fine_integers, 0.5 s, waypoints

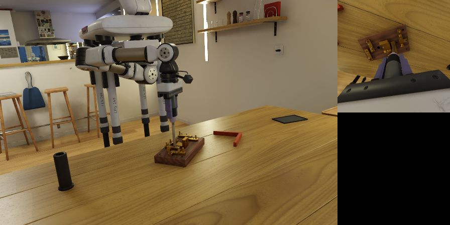R 669 -110 174, -1 0 -100, 51 -86 0, 31. Base. Camera 1426 -564 399, -84 49 -24, 52 85 -7
66896,-10975,17417,-30276,-8274,114,3127,0,0,0

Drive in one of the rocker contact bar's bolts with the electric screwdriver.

66879,-10931,16999,-30350,-8148,4,29,1,-23,-2
